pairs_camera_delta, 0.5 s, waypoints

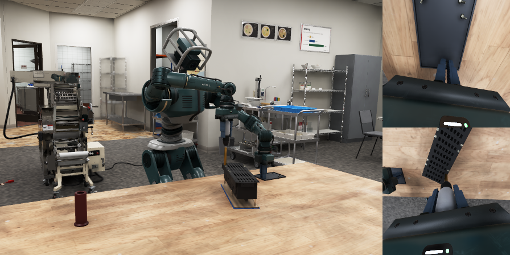R 160 32 1569, -2 99 13, -71 8 -70, 35. L 371 251 1763, -2 99 14, 38 14 -91, 6. Base. Camera 502, 2 -99 -14

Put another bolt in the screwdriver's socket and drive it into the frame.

R: position x=-1 y=+6 z=+1 rotation rx=+0.1 ry=+0.0 rz=+0.4 grip=-35 | L: position x=+0 y=+1 z=+0 rotation rx=+0.0 ry=+0.0 rz=+0.1 grip=-1
